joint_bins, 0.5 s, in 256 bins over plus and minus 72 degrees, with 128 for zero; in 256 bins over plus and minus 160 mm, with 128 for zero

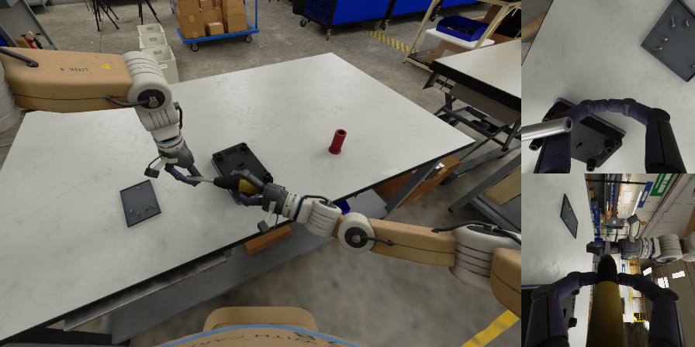R joints 44 24 -87 92 16 6 47, 422 77 155, 40 92 3, -1 -3 100, 23, tips 0 -21 130, 0 18 131. L joints 103 15 -120 75 -66 17 37, 466 207 96, 0 0 -100, 39 92 0, 0, tips 0 6 129, 0 -6 130. Torso joints 472. Base. Head 0 50. Camera 102 0 577, 64 0 -77, 0 -100 0

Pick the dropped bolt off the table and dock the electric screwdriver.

128 128 128 128 128 128 128 17 128 128 127 128 128 128 137 127 119 132 135 136 72 1 128 127 127 128 128 128 128 128 128 128 128 128
